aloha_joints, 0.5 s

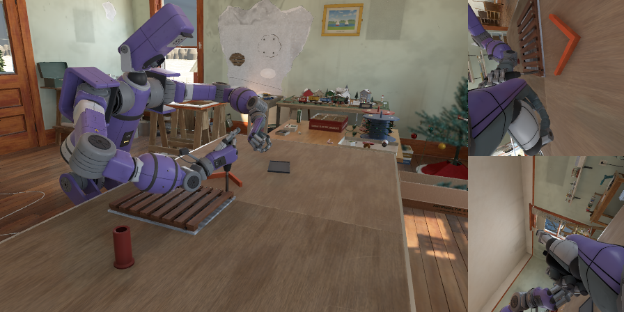R joints 99 46 -100 104 64 44 97, 489 22 968, -25 90 36, 97 20 15, 0, tips 67 95 80, 21 35 76, 5 29 62, -11 27 57. L joints 113 71 -87 106 116 -41 -117, 565 214 882, 77 -18 -62, 38 90 21, 0, tips 18 -40 106, 19 -52 108, 7 -45 63, -10 -43 56. Torso joints 324. Base. Camera 970 -969 1237, -40 87 -29, 90 43 2
[1.972, 1.233, -1.516, 1.843, 2.031, -0.707, -2.035, 0.00, 0.018, -0.040, 0.106, 0.019, -0.052, 0.108, 0.007, -0.045, 0.063, -0.010, -0.043, 0.056, 1.724, 0.796, -1.738, 1.810, 1.115, 0.761, 1.699, 0.00, 0.067, 0.095, 0.080, 0.021, 0.035, 0.076, 0.005, 0.029, 0.062, -0.011, 0.027, 0.057, 0.324, 0.000, 0.000, 0.000]

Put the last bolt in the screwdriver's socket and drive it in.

[1.971, 1.233, -1.516, 1.841, 2.033, -0.708, -2.038, 0.00, 0.021, -0.055, 0.097, 0.022, -0.037, 0.097, 0.007, -0.045, 0.063, -0.010, -0.043, 0.056, 1.773, 0.729, -1.631, 1.813, 1.245, 0.640, 1.710, 0.00, 0.064, 0.096, 0.079, 0.021, 0.034, 0.073, 0.005, 0.030, 0.060, -0.012, 0.029, 0.055, 0.324, 0.000, 0.000, 0.000]
